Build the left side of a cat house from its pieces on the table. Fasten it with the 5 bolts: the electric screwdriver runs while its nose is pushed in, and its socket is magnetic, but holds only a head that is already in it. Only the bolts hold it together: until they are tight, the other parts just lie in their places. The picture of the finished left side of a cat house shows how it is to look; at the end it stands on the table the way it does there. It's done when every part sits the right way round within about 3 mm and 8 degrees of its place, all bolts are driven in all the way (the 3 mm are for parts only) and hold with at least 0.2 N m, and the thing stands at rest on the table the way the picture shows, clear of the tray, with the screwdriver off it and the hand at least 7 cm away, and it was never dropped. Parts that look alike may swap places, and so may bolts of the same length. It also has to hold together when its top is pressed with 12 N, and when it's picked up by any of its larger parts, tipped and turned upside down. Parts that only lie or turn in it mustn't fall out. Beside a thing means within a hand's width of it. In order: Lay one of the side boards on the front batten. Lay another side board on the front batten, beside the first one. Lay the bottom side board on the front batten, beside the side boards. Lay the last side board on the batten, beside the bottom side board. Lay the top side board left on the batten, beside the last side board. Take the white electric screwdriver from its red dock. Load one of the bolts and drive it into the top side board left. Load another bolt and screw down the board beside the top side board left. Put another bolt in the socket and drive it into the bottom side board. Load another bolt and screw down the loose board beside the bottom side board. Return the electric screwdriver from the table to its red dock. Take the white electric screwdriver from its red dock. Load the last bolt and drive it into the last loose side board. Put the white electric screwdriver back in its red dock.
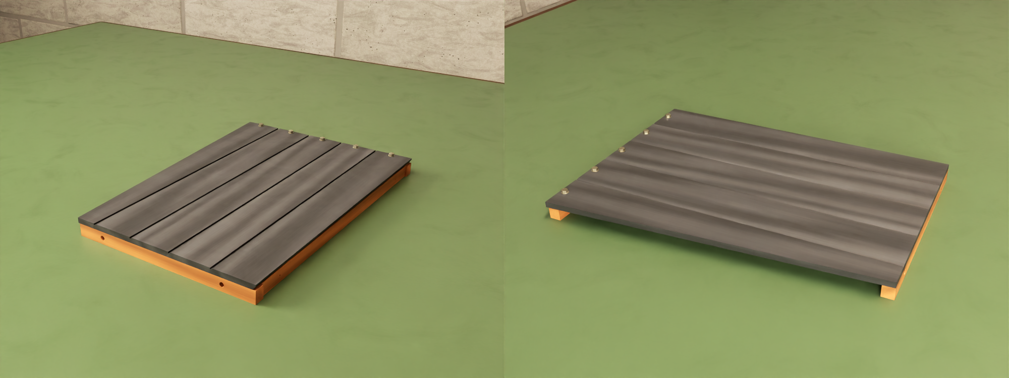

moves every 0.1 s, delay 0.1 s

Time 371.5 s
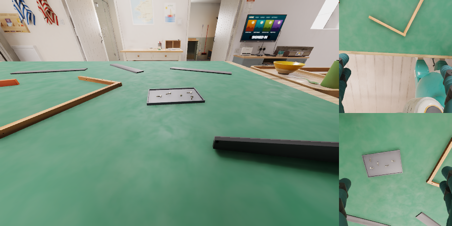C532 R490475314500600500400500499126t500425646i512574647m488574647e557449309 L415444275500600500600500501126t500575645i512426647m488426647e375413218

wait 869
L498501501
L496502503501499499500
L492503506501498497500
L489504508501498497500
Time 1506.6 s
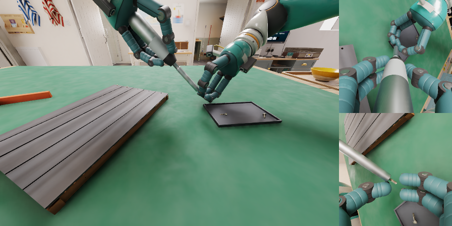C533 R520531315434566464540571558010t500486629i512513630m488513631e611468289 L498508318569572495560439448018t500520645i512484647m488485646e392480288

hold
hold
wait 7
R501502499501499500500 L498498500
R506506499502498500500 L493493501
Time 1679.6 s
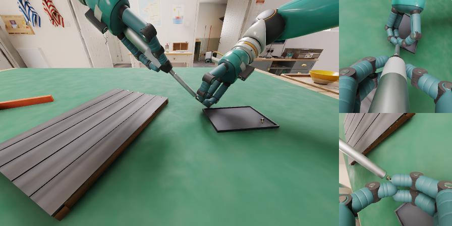C533 R519535311434566464539571558000t500494628i512503630m488503630e611473284 L495512313569572499534466412017t500520645i512484647m488486645e388480280

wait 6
Lm500519492
hold
hold
hold
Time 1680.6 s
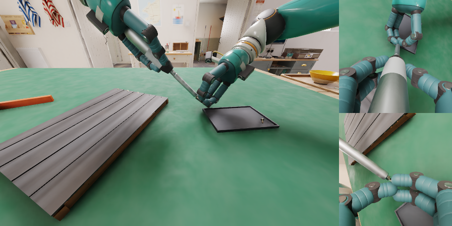C533 R519535311434566464539571558000t500494628i512503630m488503630e611473284 L495512313569572499534466413017t500520645i512483647m488486645e388480280

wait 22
L500500500
hold
L501501499
hold
Ri500498499
Rt500502499
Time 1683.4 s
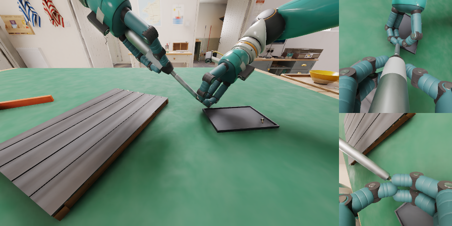C533 R519535311434566464539571558000t500494628i512503630m488503630e611473284 L495512313569572499534466413017t500520645i512483647m488486645e389480280

Rt500503499m500498499
Ri500497499 Li500525487
Rt500504498
Rm500497499
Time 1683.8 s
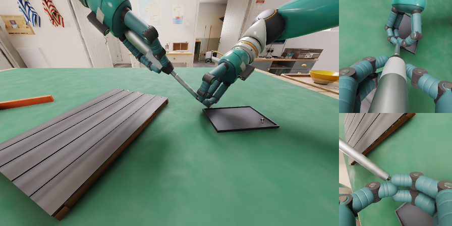C533 R519535311433566464539571558000t500494629i512503630m488503630e611473284 L495512313569572499534466413017t500520645i512484647m488486645e389480280

Li500525488
hold
hold
hold
Rt500503498
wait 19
L500500500
hold
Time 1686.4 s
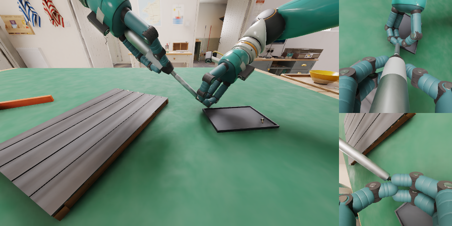C533 R519535311434566464539571558000t500494629i512503630m488503630e611473284 L495512313569572499534466413017t500520645i512484646m488486645e389480280

hold
L500500500
hold
hold
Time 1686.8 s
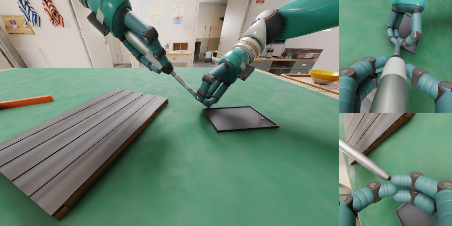C533 R519535311434566464539571558000t500494629i512503630m488503630e611473284 L495513313569572499534466413017t500520645i512484646m488486645e389480280

hold
hold
R500500500
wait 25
L500500499
L500501499
L500502499
L500501499
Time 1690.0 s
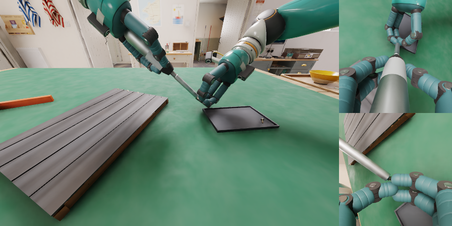C533 R519535311434566464539571558000t500495629i512503630m488503630e611473284 L495513313569572499534466413017t500520645i512484646m488486645e388481280

L500500499
hold
hold
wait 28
L500501499
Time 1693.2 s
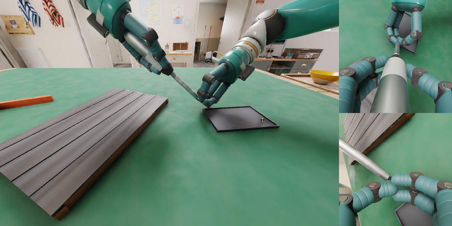C533 R519535311434566464539571558000t500495629i512503630m488503630e611473284 L495513313569572499534466413017t500520645i512484646m488486645e388481280

hold
L500501499
hold
L501500500
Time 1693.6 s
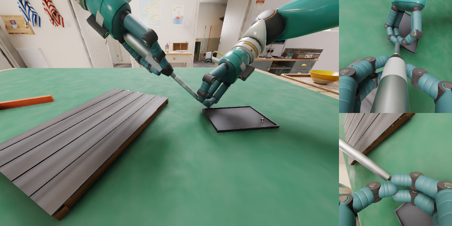C533 R519535311433566464539571558000t500494629i512503630m488503630e611473284 L495513312569572499534466413017t500520645i512484646m488486645e388481280

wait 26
L500499500
hold
hold
Rm500498499
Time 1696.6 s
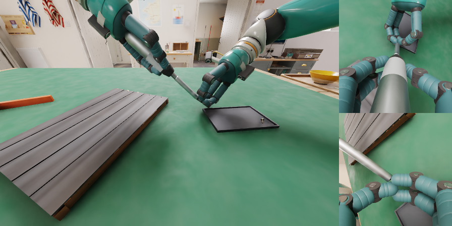C533 R519535311434566464539571558000t500494629i512503630m488503630e611473284 L495514312569572499534466413017t500520645i512484646m488486645e389481280

Rt500502499i500499499m500500499
Rt500497500i500504500m500505500
Rt500493501i500509501m500509501
Rt500492501i500509501m500509501
Rt500492501
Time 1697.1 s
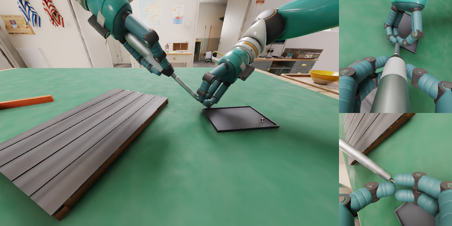C533 R519535311434566464539571558004t500489629i512510631m488510630e611473284 L495513312569572499534466413017t500520645i512484646m488486645e389481280

Rt500496500i500503500
Rt500499500
hold
hold
hold
